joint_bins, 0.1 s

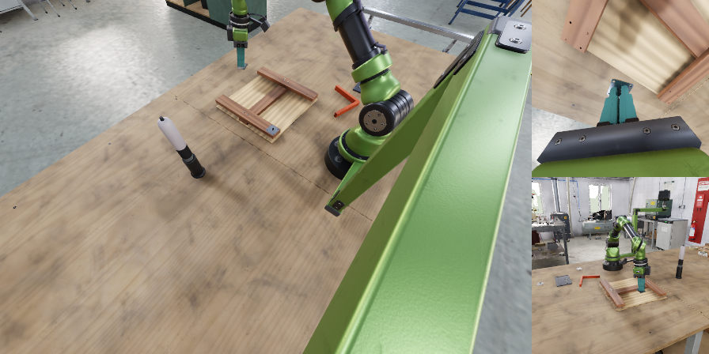R joints 13 49 4 60 -21 81 -76, 558 -83 108, 6 8 -99, -67 74 1, 7. Camera 19 449 527, 29 -37 -88, -79 -61 0

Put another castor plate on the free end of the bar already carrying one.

127 130 135 126 124 134 104 0
